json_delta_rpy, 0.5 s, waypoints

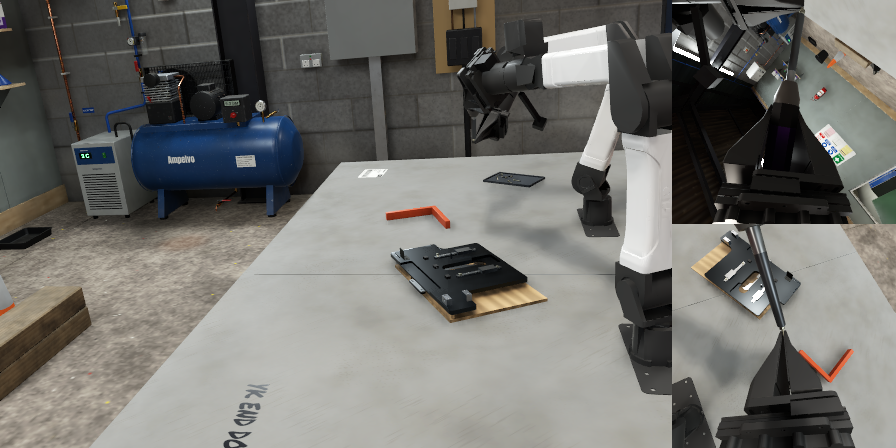R 327 -237 225, 40 61 -68, 92 -29 28, 2. L 328 -142 323, 70 -70 -15, 54 65 -53, 30. Camera 276 1222 540, 25 -91 -32, -97 -23 -10

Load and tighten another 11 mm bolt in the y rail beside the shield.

{"right": {"position": {"x": -0.5, "y": 2.0, "z": 2.0}, "grip": 0.00}, "left": {"position": {"x": -0.8, "y": -0.3, "z": -0.2}, "rotation": {"roll": 0.7, "pitch": -0.4, "yaw": -0.3}, "grip": 0.27}}
